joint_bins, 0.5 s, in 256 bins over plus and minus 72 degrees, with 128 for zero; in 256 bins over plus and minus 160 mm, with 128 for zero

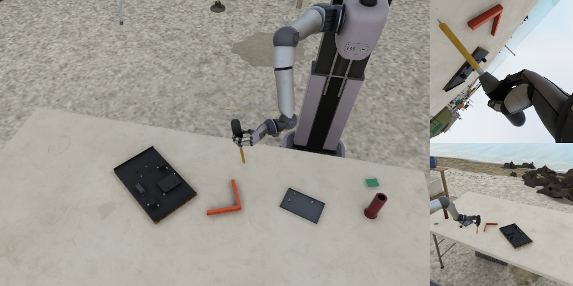R joints 104 30 20 85 36 80 -118, 551 -412 176, -13 -97 -19, 99 -12 -4, 25, tips 14 19 104, 18 57 105, 3 57 105, -10 58 101. Torso joints 820. Base. Camera 1401 -296 1125, -64 -15 -76, -22 98 -1

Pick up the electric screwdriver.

120 121 121 124 120 136 130 31 127 128 128 128 128 128 128 128 128 128 128 128 128 128 128 128
